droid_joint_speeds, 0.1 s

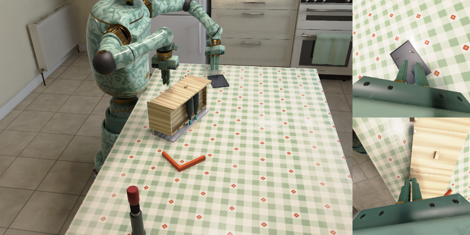R joints 129 81 -107 138 -117 115 -66, 342 -318 984, 0 1 -100, 100 -9 0, 6. L joints 98 51 -108 101 121 -52 111, 511 168 839, 7 -52 -85, -85 42 -32, 20. Torso joints 260. Base. Camera 699 -1741 1723, -18 82 -54, 98 19 -4

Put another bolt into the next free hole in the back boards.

[-0.05, 0.03, -0.03, 0.00, -0.04, -0.05, 0.00, 0.97, 0.23, -0.15, -0.40, -0.09, -0.33, 0.10, 1.66, 0.82, 0.000, 0.000, 0.000, 0.00]
